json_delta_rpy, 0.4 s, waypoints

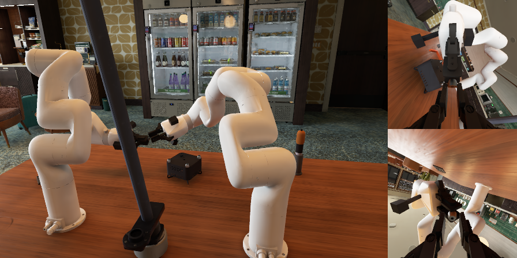R 474 147 168, -55 79 -26, -70 -61 -37, 26. L 445 197 155, 1 -100 -2, -45 -3 89, 17. Camera -569 -264 582, 92 20 -33, 21 -98 -2

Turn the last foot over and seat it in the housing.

{"right": {"position": {"x": -6.0, "y": 8.9, "z": -2.0}}, "left": {"position": {"x": -0.9, "y": -0.6, "z": 1.0}, "grip": 0.08}}
